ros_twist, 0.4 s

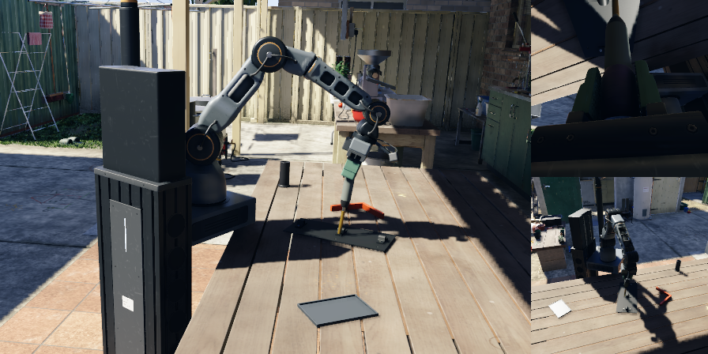R 317 -338 200, -18 27 -95, -92 -37 7, 35. Base. Camera -1045 -1083 571, 77 59 -25, 62 -79 3

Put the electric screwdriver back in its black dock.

twist: {linear: {x: 0.054, y: -0.042, z: -0.013}, angular: {x: 0.22, y: 0.30, z: 0.00}}
gripper: {position: 0.000}
cmd_vel: {linear: {x: 0.000, y: 0.000}, angular: {z: 0.000}}
